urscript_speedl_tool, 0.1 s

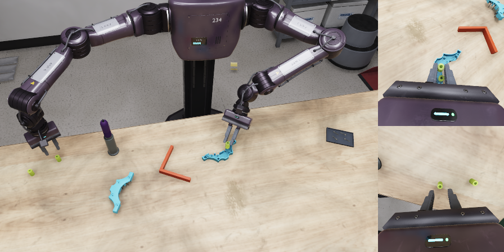R -544 1023 689, 0 100 -1, -81 0 -58, 34. L 162 1039 740, -34 71 -62, -88 -1 47, 16. Base. Camera 1108, 0 79 62, 100 0 0

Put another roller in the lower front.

speedl(in_tool([0.000, 0.000, 0.000, 0.00, 0.00, 0.00]), a=5) # right
rq_move(175) # right
speedl(in_tool([-0.003, 0.004, 0.004, 0.00, 0.00, 0.00]), a=5) # left
rq_move(255) # left
set_base([0.000, 0.000, 0.00])
